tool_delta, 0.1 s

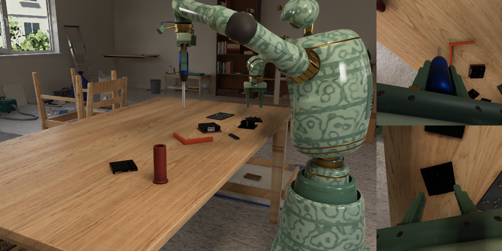R 344 345 1768, 1 100 0, -100 1 4, 56. L -18 107 1287, -1 100 -1, -6 1 100, 34. Base. Camera 427, 0 25 97, 100 0 0

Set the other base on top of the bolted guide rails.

R500499529500500500498 L500500499500500500466 B500500500
